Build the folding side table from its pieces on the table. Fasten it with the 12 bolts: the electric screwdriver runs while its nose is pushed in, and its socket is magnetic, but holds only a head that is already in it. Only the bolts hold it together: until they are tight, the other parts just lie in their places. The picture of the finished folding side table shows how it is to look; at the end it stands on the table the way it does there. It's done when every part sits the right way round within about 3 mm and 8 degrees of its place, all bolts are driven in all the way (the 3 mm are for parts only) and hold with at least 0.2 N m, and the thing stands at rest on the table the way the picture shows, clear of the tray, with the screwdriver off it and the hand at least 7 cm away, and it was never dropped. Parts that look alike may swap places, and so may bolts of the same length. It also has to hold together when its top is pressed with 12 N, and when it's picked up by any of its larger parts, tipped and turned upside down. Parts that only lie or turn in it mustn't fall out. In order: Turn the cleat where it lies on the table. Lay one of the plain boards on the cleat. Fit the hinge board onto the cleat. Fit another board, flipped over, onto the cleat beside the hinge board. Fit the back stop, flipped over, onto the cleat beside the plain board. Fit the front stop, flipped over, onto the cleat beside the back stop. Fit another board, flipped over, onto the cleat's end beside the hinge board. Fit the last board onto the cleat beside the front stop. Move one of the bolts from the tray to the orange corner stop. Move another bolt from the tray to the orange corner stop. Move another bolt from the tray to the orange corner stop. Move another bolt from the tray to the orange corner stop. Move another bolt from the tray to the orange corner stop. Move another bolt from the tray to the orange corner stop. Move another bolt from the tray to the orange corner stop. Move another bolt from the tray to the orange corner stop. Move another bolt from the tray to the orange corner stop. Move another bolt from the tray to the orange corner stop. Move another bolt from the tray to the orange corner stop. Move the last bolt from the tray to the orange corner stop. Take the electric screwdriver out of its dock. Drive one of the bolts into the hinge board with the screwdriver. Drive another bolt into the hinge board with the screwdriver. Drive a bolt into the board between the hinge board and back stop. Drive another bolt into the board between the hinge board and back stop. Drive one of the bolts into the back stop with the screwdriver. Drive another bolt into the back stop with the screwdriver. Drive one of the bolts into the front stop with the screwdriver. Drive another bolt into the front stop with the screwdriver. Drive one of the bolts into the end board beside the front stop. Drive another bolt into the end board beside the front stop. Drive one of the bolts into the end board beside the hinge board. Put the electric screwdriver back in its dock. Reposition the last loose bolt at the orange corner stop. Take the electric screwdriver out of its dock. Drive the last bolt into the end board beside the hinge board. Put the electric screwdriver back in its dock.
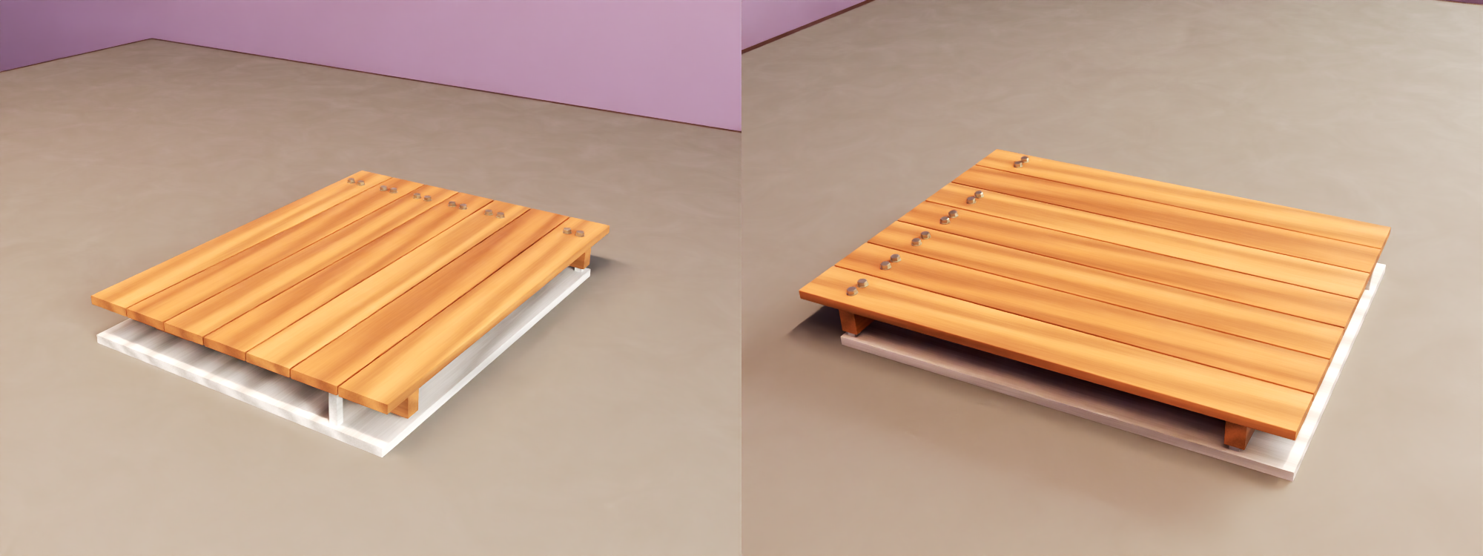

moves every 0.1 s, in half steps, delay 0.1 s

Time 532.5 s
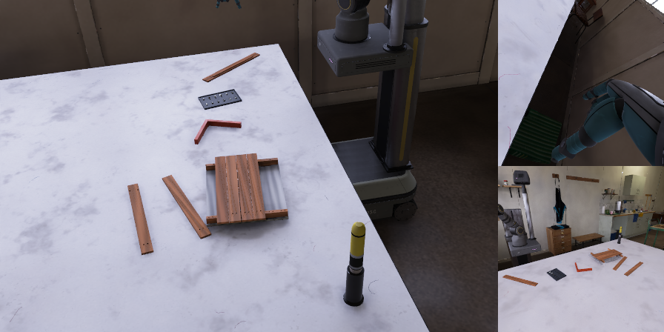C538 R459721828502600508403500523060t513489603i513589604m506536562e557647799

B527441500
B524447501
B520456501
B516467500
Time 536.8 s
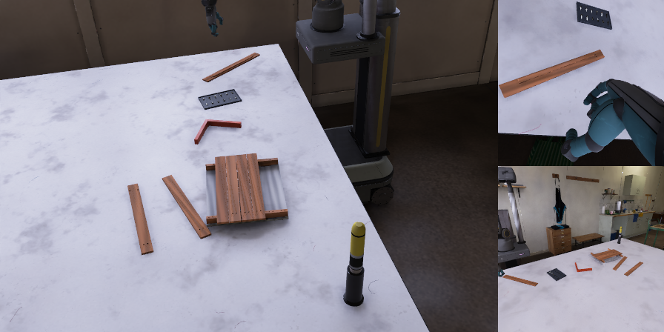C538 R452739804531588536475544414030t513510591i513569591m505536562e514668828

R519526425475430484500
R519526425473430486500
R519526427473432486500
R519526429471432486500
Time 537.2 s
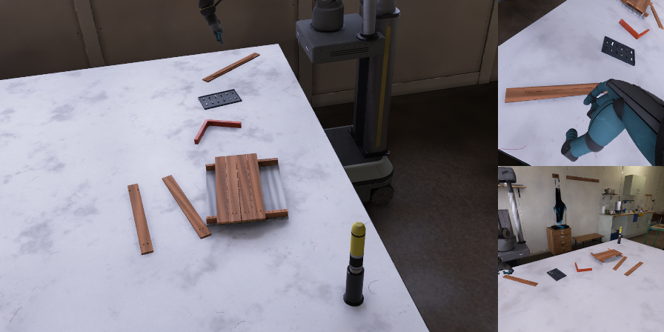C538 R454743793525590535513533406030t513510591i513569591m505536562e508675824

R519526429469432486500
R517528431467432486500
R517528433467436488500
R516524441469442490500
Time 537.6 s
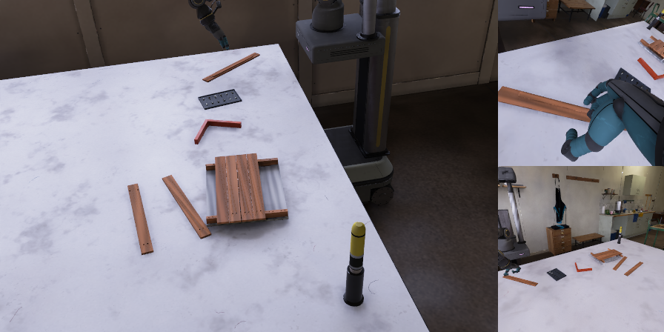C538 R457748781520594528548516414030t513510591i513569591m505536562e503684816

R513518453475456492500
R510512469483470493500
R505506484490482497500
R504502494496492498500
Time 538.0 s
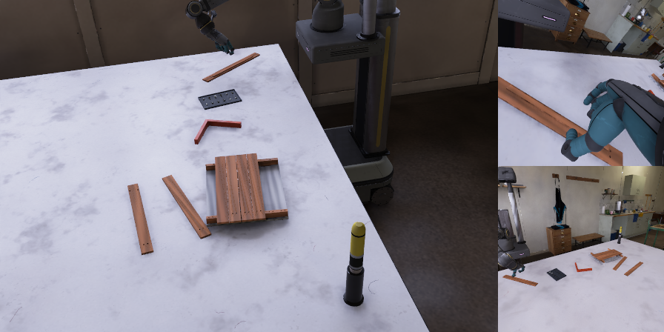C538 R459751773518596519571501429030t513510591i513569591m505536562e501692808

hold
R500500500
R500500500
hold
hold
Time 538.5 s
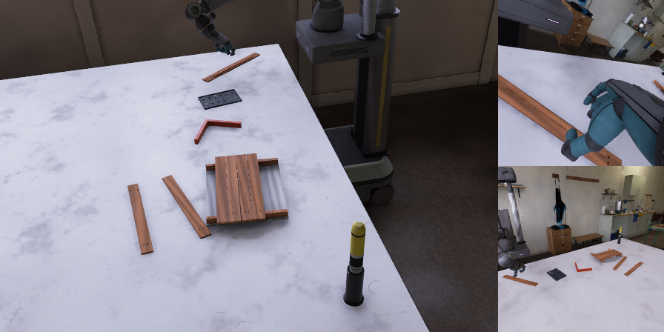C538 R459752772518597519572500431030t513510591i513569591m505536562e500692807

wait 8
R506506500500496498500
R512518499500494494500
R520536503500492494500
R525552510
R521560519500500500500
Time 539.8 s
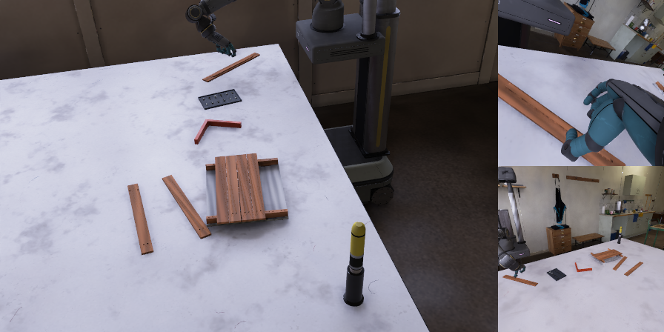C538 R461754772520596519574498433030t513510591i513569591m505536562e500693807

R516560525500506504500e505512544
R510556523500508506500
R507550516
R505540508
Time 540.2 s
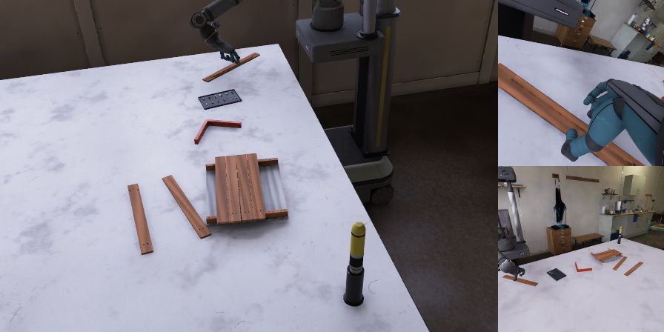C538 R464764775519596519573499432030t513510591i513569591m505536562e501696813

R502526502500502502500
hold
hold
hold
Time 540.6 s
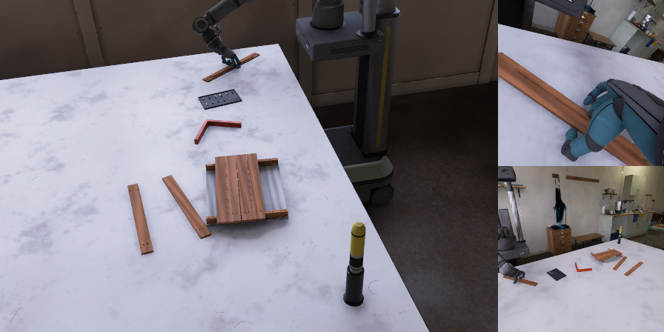C538 R464768776518597519572500431030t513510591i513569591m505536562e501697813

R500500502
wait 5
R500500500
hold
R500502500
hold
Rt500504499i501495500
Rt501510499i502489500
Rt501513500i501488500
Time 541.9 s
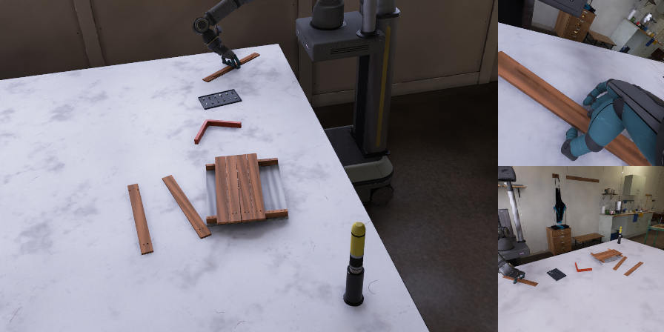C538 R464768776518597519572500431026t513512590i513566591m505536562e501697814

Ri501489500
Rt500502501i499500500
Rt500499499i501496498m501500499
Rt500504498i502492496m501500497
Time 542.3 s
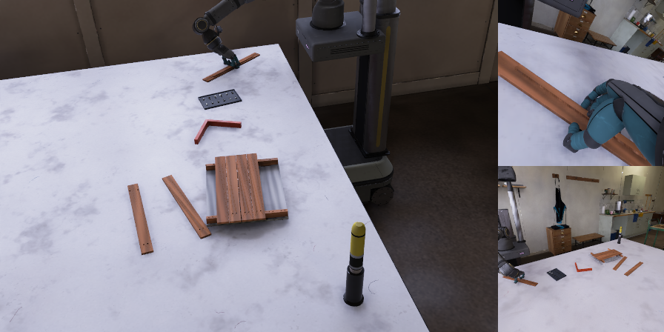C538 R464768776518597519572500431017t514518591i514559592m505536562e501697814

Rt500507497i502489495
Rm500500497
Rt501511496i502487495m500500497
R500502500
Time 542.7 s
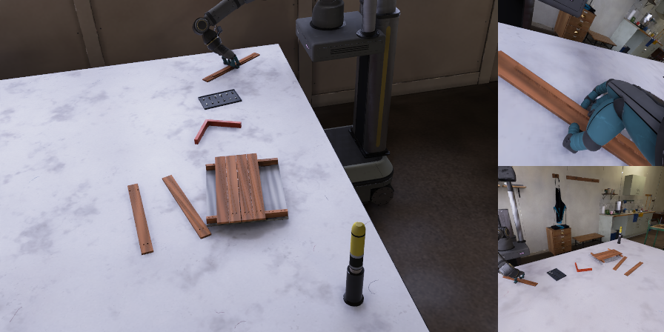C538 R464769776518597519572500431017t514518591i514558591m506536559e501697814

Rm500500497
Rt500511496
Rm500500497
hold
Rm500501498
Re497474480
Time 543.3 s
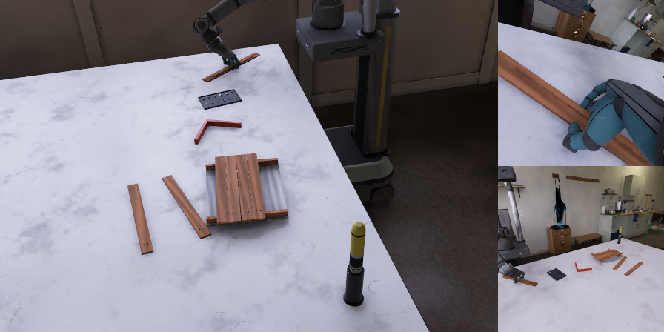C538 R464769776518597519572500431017t514518591i515558591m506537554e501697813

Rm500501499
hold
hold
hold
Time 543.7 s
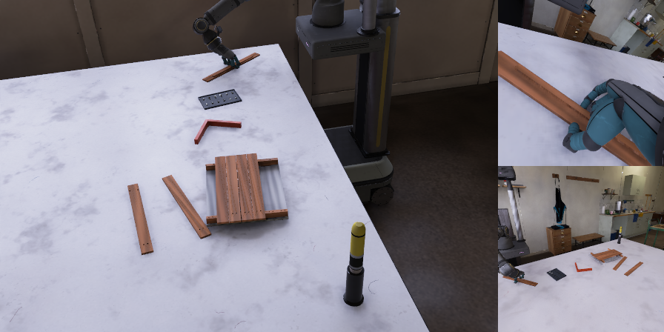C538 R464769776518597519572500431017t514518591i515558592m506538553e501694811

hold
hold
Ri502487495
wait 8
R500500502
R500494502
R500480502
R502460502
R500436502
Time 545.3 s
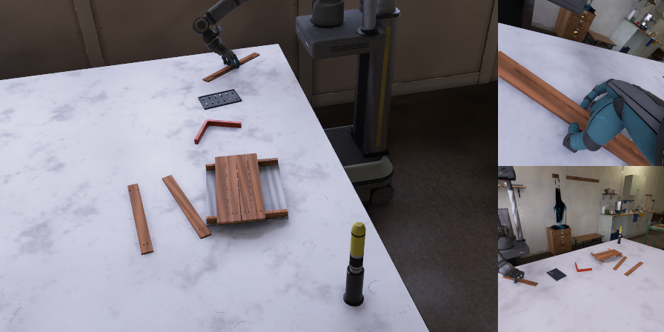C538 R464767776518597519572500431017t514518591i515558592m506538553e501692812

R500420502
R498422502
R498436500
R500458500
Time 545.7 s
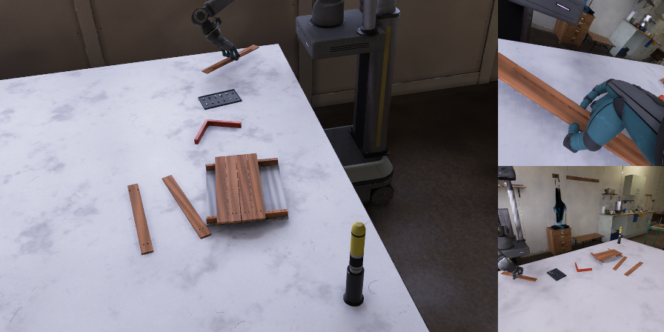C538 R464756776518597519572500431017t514518591i515558592m506538553e502685814

hold
hold
hold
hold
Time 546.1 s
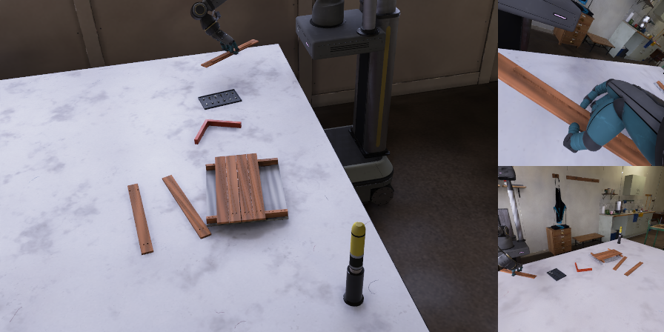C538 R464752776518597519572500431017t514518591i515558592m506538553e502684814

hold
Rt501511495
hold
hold
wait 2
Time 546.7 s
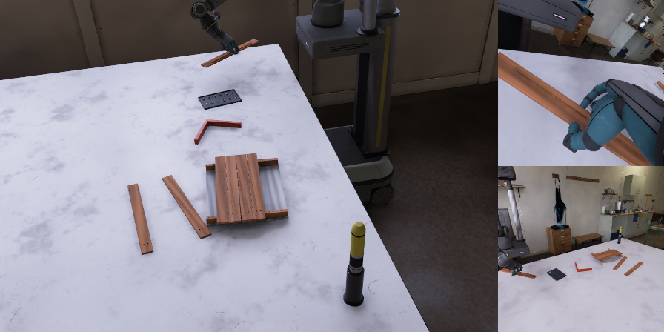C538 R464753776518597519572500431017t514518591i515558592m506538553e502684814

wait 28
R500494500
R500488500
R500480500
R500476502t501511496
R500480502
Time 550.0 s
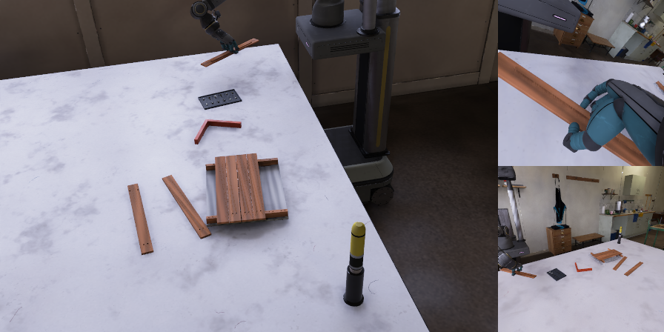C538 R464751776518597519572500431017t514518591i515558592m506538553e502683814

hold
hold
hold
hold
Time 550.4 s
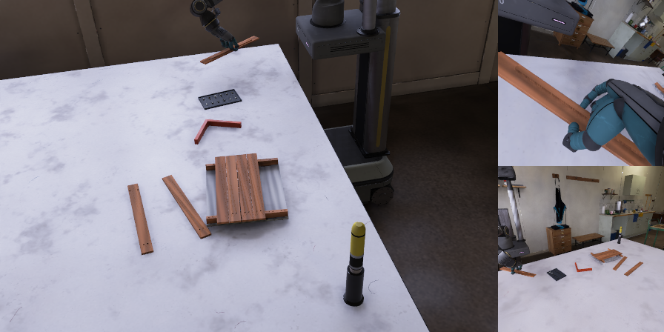C538 R464749776518597519572500431017t515518591i515558592m506538553e502682814

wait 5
B500503500
B500508500
B500515500
B501521500
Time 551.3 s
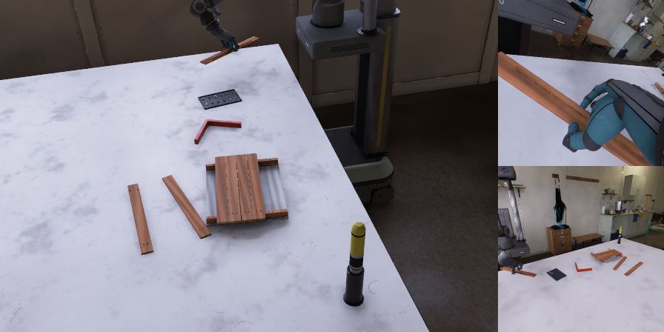C538 R464749773518597519572500431017t515518591i515558592m506538553e503682811

B501528500
B501534500
B501541500
R502498498 B502546500
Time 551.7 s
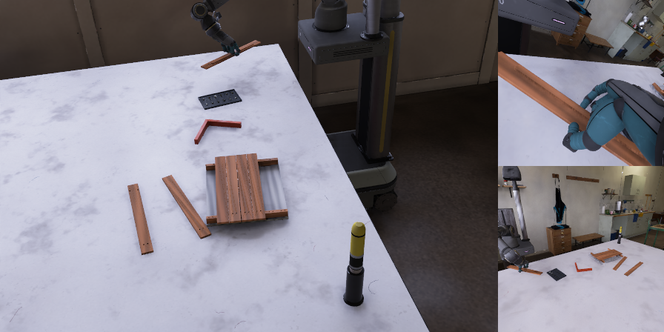C538 R466749761518597519572500431017t515518591i515558592m506538553e505682798

B502552500
B502557500
B502562500
B502565500
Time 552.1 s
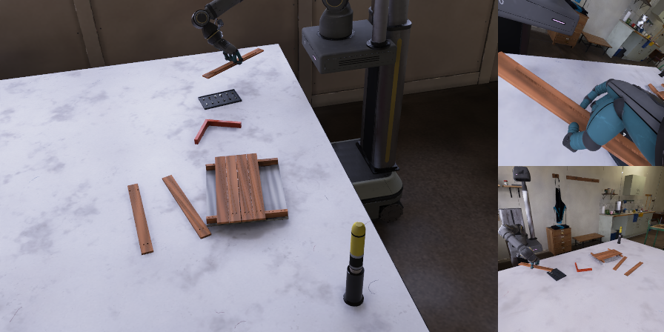C538 R469749741518597519572500431017t515518591i515558592m506538553e507682783

B502569500
B502572499
B502575499
B502577500
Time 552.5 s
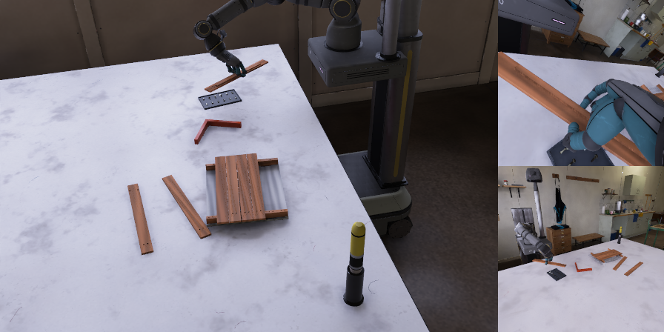C538 R473749714518597519572500431017t515518591i515558592m506538553e511682756

B502579500
B503580500
B503580500
B502580500
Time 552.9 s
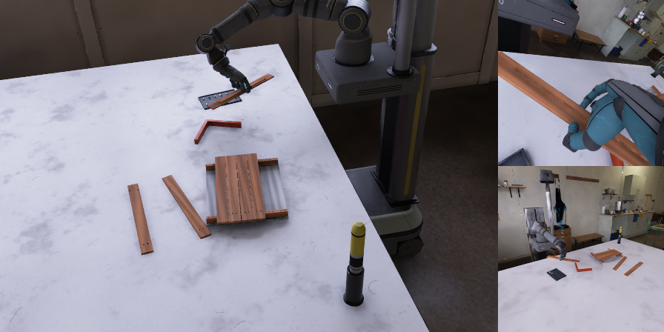C538 R478749678518597519572500431017t515518591i515558592m506538553e516682717

B502579500
B502578500
B503576500
Rt500511495 B502573500
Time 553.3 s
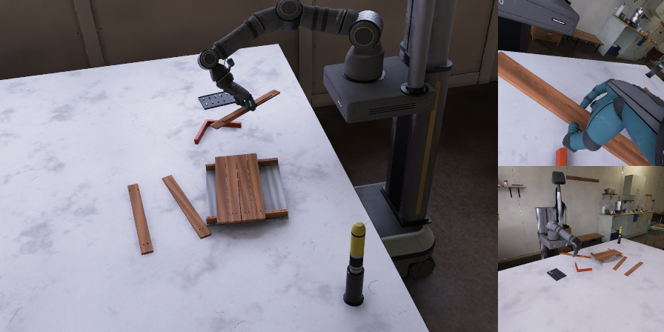C538 R482749651518597519572500431017t515518591i515558592m506538553e520682693

B502570500
B502567500
B502563499
B502558499
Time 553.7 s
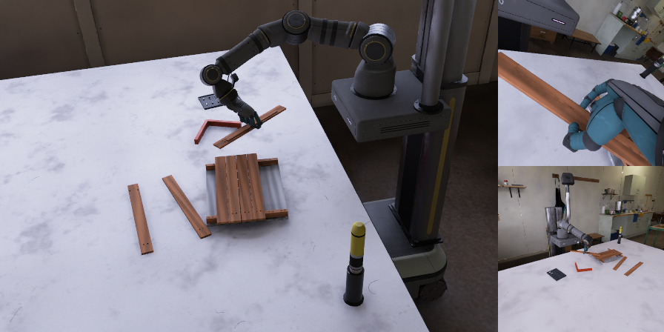C538 R486749620518597519572500431017t514518591i515558592m506538553e525682659

B502553500
B501548500
B501542500
B501536500
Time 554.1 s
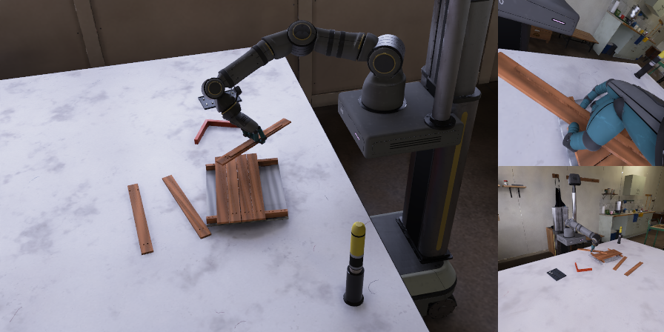C538 R489749603518597519572500430017t514518591i515558592m506538553e527682643

B501530500
B501524500
B501517500
B500510500
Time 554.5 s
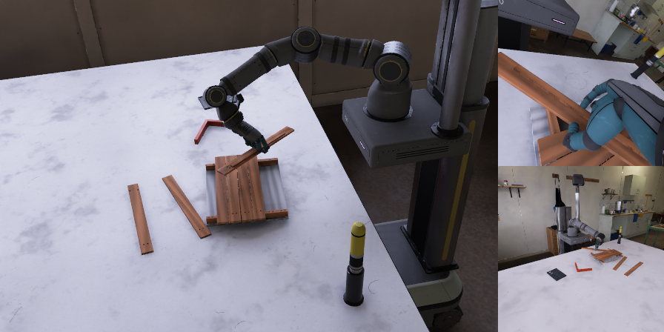C538 R491749591518597519572500431017t514518591i515558592m506538553e529682629

hold
hold
hold
hold
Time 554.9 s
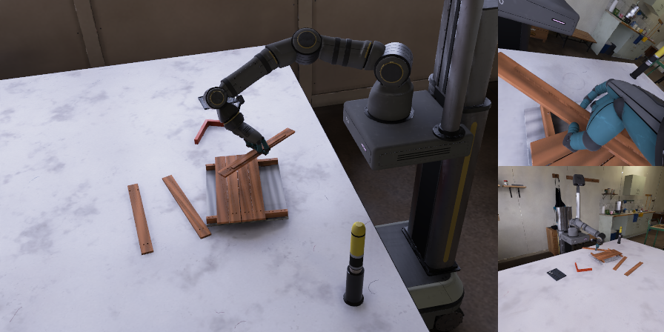C538 R491749590518597519572500430017t514518591i515558592m506538553e529682628

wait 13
R496496498502506502500
R490490495504514502500
R481484489508530503500
R473478484512546505500
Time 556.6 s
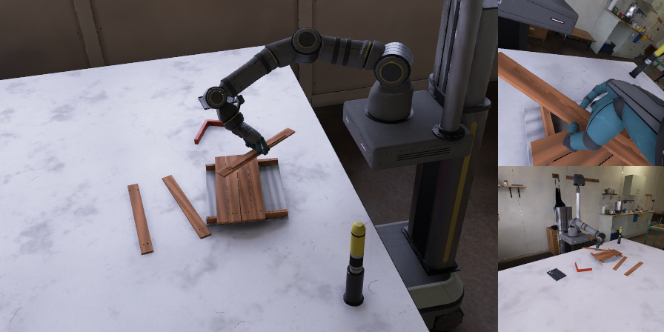C538 R491749590518597519570501429017t514518591i515558592m506538553e529682628

R466478478517558507500
R460482477519566507500
R460490477517572507500
R460496479514574505500
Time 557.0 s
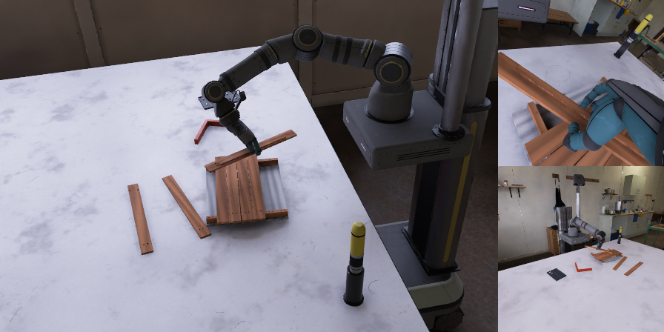C538 R485745587521595522545510411017t514518591i515558592m506538553e530678628

R463498481512576505500
R463500481510576505500
R463500481508576505500
R465502482506576506500
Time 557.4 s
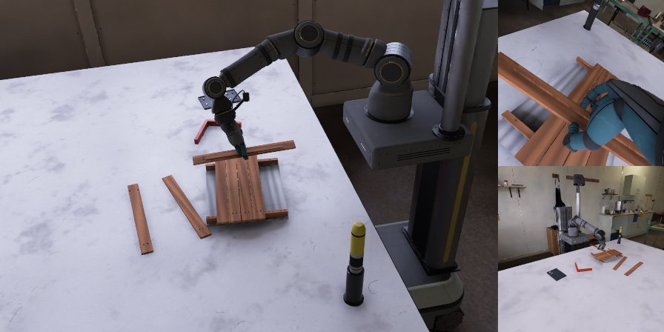C538 R480745584527594520511517402017t514518591i515558592m506538553e531676629

R467500484504576506500
R467498484502576506500
R469496484503576508500
R469494484501576508500
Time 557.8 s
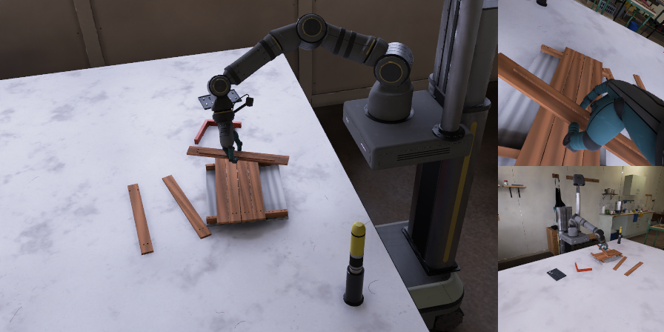C538 R475745580531595510466520408017t514518591i515558592m506538553e534669630

R471492486499576510500
R471492486495576510500
R473492486493576511500
R473494486493576513500
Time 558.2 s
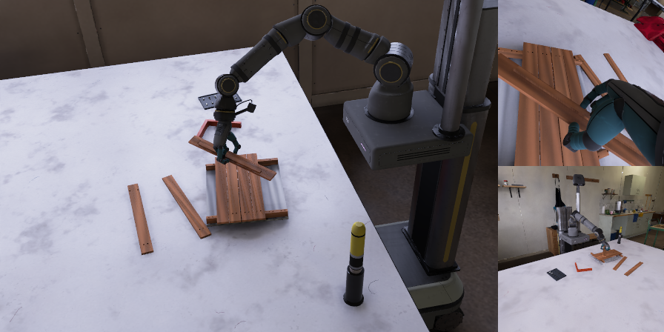C538 R470745577528596497432518429017t514518591i515558592m506538553e537662629

R475498486491574513500
R475500488491574515500
R477504488489570517500
R479506489487568517500
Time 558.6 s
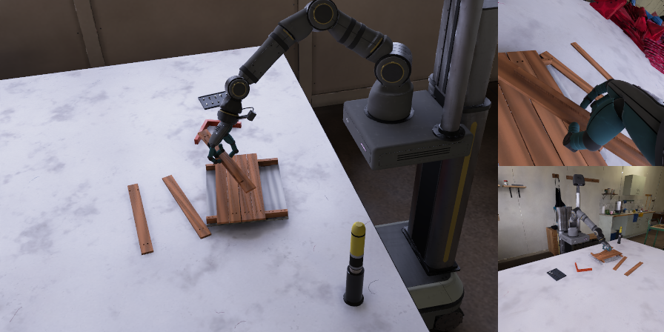C538 R465745574518597484408510461016t514519591i515558592m506538553e540655622

R483516491489558515500
R485526493491546513500
R490530497495528508500
R494530498
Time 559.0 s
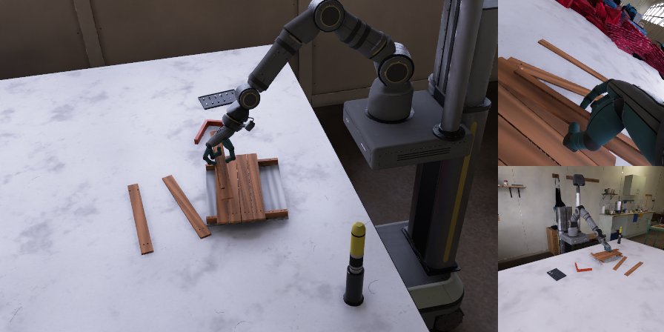C538 R462748572504597475401502490016t514519591i515558592m506538553e542653611

R496520500
hold
hold
hold
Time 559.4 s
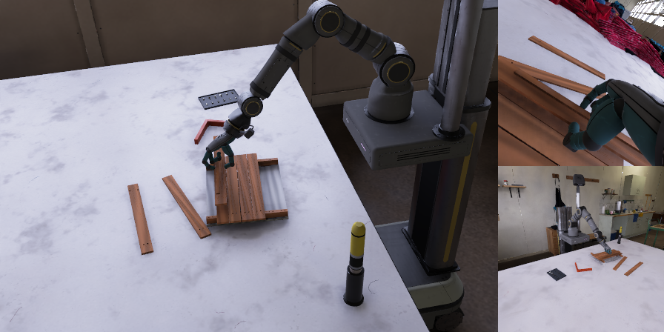C538 R461751572502597474400500494016t514519591i515558592m506538553e541654610

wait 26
R500500502
R500506502498500502500
R500512502494500504500
R502524500490500507500
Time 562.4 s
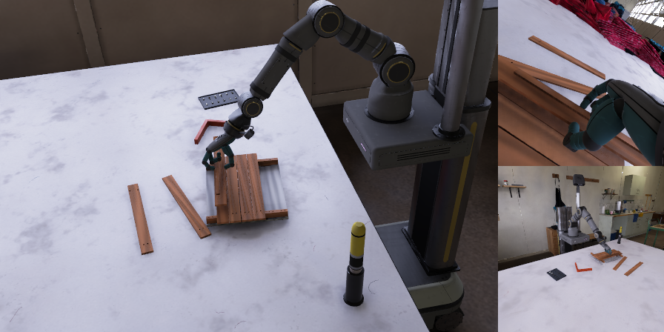C538 R461751572501596474400500494016t514519591i515558592m506538553e541654610

R502530500488500507500
R502534500488500507500
R502530500490500505500
R500524500
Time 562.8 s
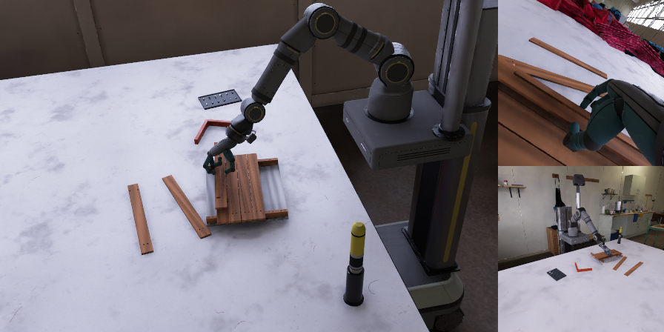C538 R462756572497595468400495494016t514519591i515558592m506538553e538658614

R500516500496500502500
hold
R500504502
hold
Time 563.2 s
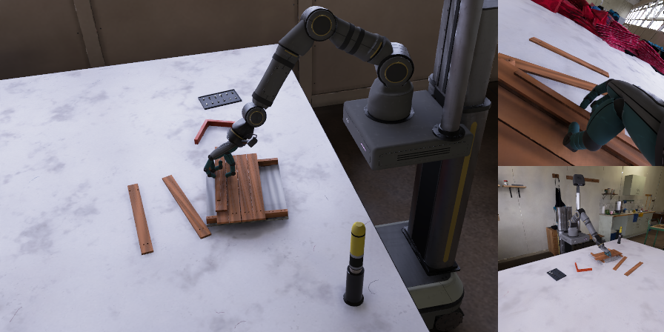C538 R461758572497594466400494494016t514519591i515558592m506538553e537659616

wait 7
R500500500
R500502500
R500504500
hold
